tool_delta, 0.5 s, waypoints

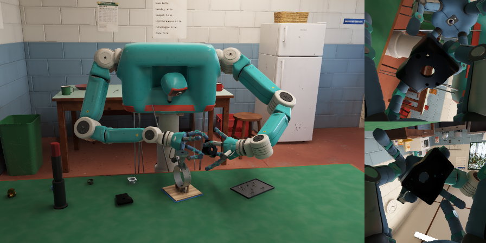R 86 439 1208, 95 14 -27, 28 -76 59, 67, tips 0 -40 123, 93 0 111, 0 40 123, -93 0 111. L 118 446 1202, -77 27 58, -60 -62 -51, 64, tips 0 38 123, 81 0 120, 0 -39 123, -87 0 116. Base. Camera 587, 0 27 96, 100 -1 0

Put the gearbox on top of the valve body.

R502500519500500499501t500500500i503500497m500501500r497500497 L500500500500500500485t500494499i500500500m500509498r500500500 B500500500
